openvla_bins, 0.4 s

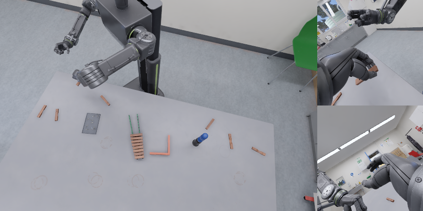R -614 -346 1071, 50 75 -43, -76 15 -63, 34, tips 12 16 105, 20 63 106, 6 62 106, -8 34 55, -18 33 50. L -525 -201 1146, -8 14 99, 86 51 0, 11, tips 12 -25 105, 20 -49 106, 6 -50 106, -8 -36 47, -18 -35 42. Base. Camera 1137, 5 -40 -92

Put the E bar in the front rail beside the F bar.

146 136 124 113 164 140 107 128 128 128 128 128 128 128 128 128 128 128 128 128 128 128 151 76 95 179 119 113 0 128 128 128 128 128 128 128 128 128 128 128 128 128 128 128 128 128 128
